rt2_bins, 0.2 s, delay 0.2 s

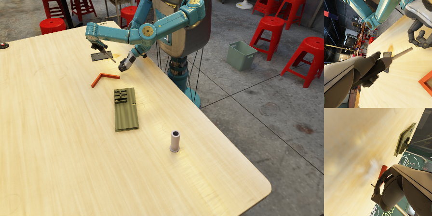R 492 15 31, 62 -63 -47, 60 77 -24, 0, tips 18 38 106, 20 51 108, 7 45 63. L 618 -29 157, 36 -26 -90, 59 81 0, 0, tips 66 -96 78, 21 -35 77, 4 -33 69. Base. Camera 839 1181 833, -36 -61 -71, -87 50 1

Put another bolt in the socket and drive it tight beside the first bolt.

0 128 128 128 128 128 128 255 128 128 128 128 128 128 128 128 128 126 129 124 128 128 128 255 128 128 128 128 128 128 128 128 128 128 128 128
